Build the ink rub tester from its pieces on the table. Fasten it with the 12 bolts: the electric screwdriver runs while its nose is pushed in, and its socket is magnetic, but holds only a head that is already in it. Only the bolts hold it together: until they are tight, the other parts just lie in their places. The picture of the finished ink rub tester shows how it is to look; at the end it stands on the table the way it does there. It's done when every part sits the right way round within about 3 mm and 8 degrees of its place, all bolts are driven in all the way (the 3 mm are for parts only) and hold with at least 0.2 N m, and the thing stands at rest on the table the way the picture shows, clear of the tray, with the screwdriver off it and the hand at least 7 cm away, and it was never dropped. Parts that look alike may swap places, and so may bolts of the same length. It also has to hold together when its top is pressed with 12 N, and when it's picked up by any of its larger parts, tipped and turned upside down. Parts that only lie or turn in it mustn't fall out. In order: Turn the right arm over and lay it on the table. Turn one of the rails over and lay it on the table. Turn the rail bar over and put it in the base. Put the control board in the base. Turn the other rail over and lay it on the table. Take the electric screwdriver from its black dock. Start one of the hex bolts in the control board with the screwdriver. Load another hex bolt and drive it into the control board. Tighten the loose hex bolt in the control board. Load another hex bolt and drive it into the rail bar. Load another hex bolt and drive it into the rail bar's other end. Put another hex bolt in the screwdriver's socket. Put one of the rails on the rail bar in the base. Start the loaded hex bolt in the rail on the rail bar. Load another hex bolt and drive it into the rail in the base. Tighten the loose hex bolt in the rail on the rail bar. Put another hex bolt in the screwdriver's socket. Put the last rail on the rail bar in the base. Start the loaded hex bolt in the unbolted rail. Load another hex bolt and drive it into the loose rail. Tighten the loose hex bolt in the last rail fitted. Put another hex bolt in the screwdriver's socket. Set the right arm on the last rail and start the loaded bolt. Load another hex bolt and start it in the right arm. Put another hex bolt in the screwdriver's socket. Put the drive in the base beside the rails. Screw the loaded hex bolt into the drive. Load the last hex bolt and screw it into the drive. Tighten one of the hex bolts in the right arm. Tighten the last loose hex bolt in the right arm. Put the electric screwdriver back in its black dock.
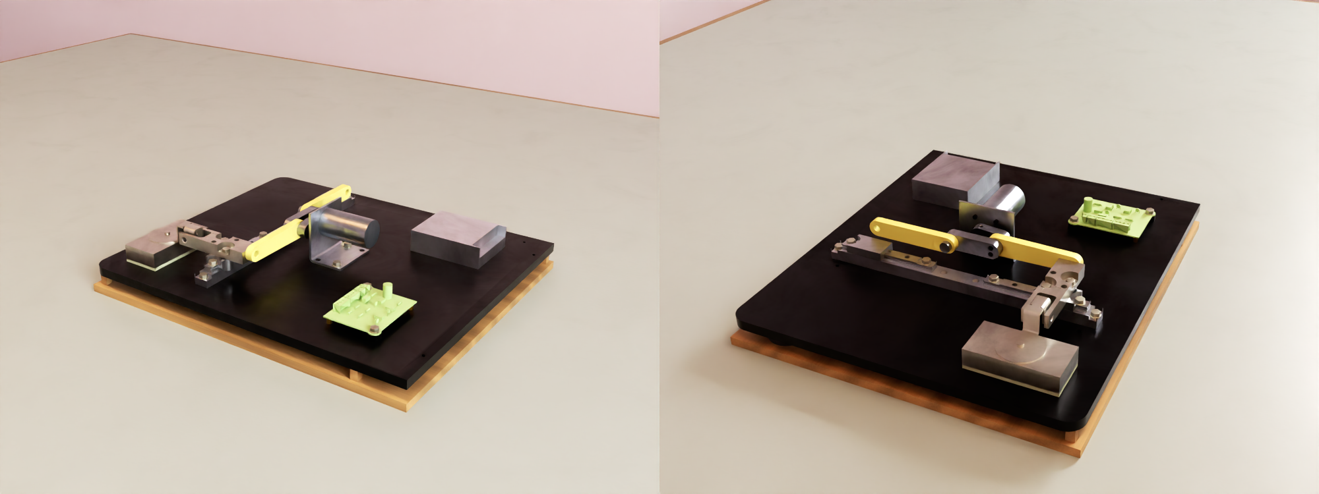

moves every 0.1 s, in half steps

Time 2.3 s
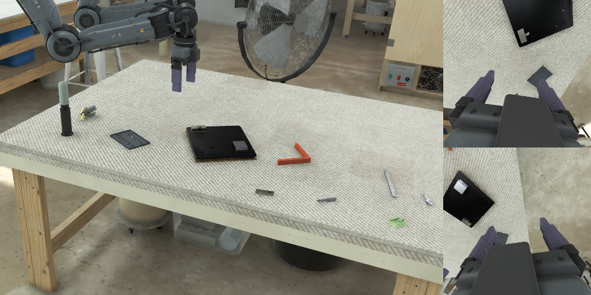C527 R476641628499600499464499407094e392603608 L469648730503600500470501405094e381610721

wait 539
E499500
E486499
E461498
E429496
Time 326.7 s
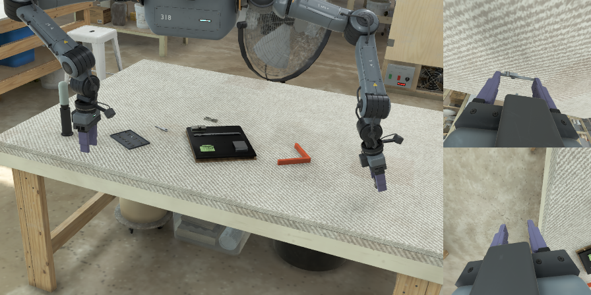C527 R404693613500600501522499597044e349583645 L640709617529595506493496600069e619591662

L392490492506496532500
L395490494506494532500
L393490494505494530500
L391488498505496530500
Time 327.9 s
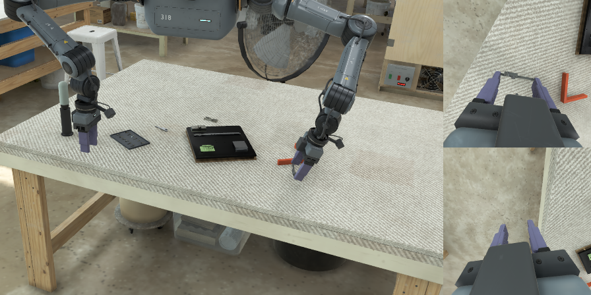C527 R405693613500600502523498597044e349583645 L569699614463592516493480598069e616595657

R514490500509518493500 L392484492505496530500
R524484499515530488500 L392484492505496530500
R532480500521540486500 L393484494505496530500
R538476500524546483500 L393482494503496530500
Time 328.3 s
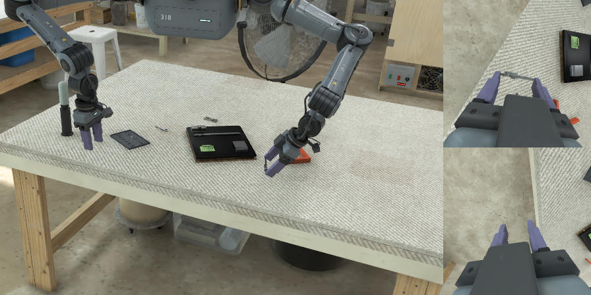C527 R410690614509599511542486589044e350583644 L546695613444580519496474597069e612602653

R542474497526548481500 L391482496503496530500
R544474497526548481500 L391484496503496530500
R544474495526550481500 L393484498505496530500
R542472493524550481500 L395482498505496530500
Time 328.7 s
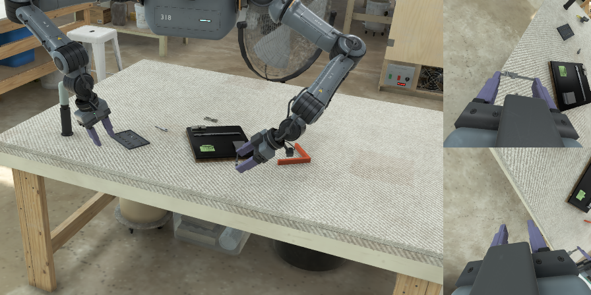C527 R420683613530593523568462563044e350585644 L522691612426565519499471596069e607611651

R540472494524550481505 L397480495503496530500
R542472493526550479500 L397480495505496530500
R542472493526548479500e488510519 L397482493505496530500
R541474491526548481500 L394480490503496530500
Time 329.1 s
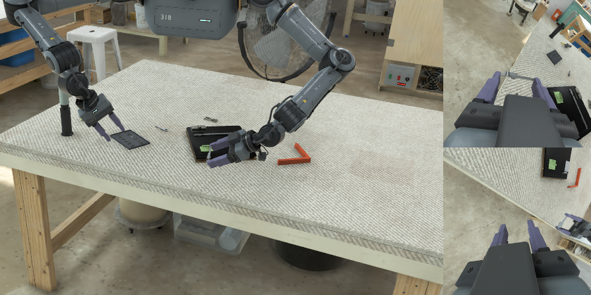C527 R430677611552582524578443525044e348588647 L499687611413546519504467594069e599621648

R541474489524550481505 L396480487503496528500
R543472491524550481497 L398480489505496528500
R541472491524548481500 L398480489505496530500
R537474490524546481500 L398478491505496530500
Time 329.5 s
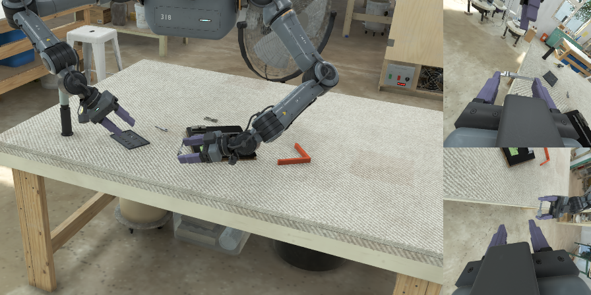C527 R439670608571569516571431484046e345592654 L476682608405525518509465593069e586632645

R537486492518538484500 L405476495503496526500
R538504496511524491500 L413480496503496524500
R536516500506510495500 L433486497504496520500
R530518501502504498500 L456492499501498512500
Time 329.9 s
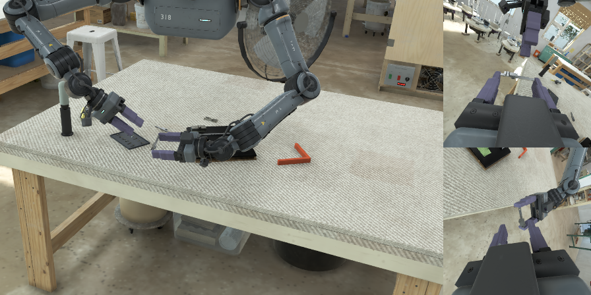C527 R447670606578562508560429464046e345597656 L457678607402507516513465593069e573640644

R518514502 L478496500501498506500
L492498499
hold
hold
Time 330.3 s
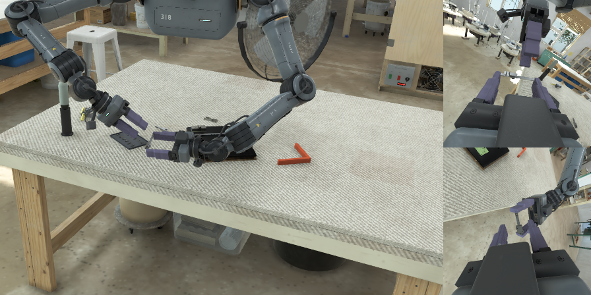C527 R449672607578562507560429464046e346599656 L454678607401504515513465593069e571641644

hold
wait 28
R502502500500500500492
R508506499
R514512500500500498473
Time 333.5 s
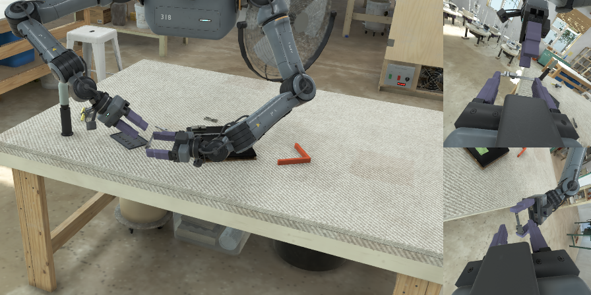C527 R450672607578562507560429464046e346599655 L454678607401504515513465593069e571641644

R522518502
R526522501500498498473
R524520501
R518514500 L500500500
